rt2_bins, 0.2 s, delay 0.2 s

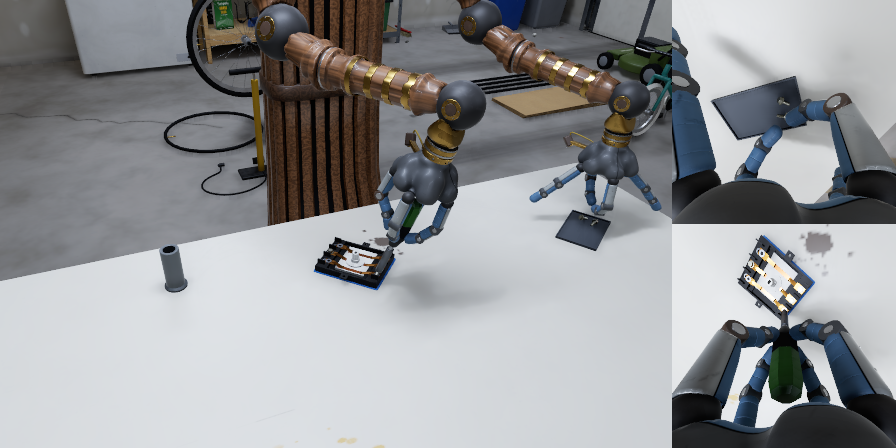R 641 -119 149, -19 -22 -96, 78 55 -28, 26, tips 0 -22 177, 24 0 178, 1 23 178, -21 1 179. L 600 454 46, -1 0 -100, -88 48 0, 14, tips 0 17 163, 146 0 158, 0 -17 163, -146 0 157. Base. Camera 1401 -571 745, -77 32 -56, 38 93 1

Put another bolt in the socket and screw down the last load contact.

0 123 123 129 138 117 128 241 128 128 128 128 128 128 128 128 128 128 128 128 128 128 128 128 128 128 236 128 128 128 128 128 128 128 128 128 128 128 128 128 128 128
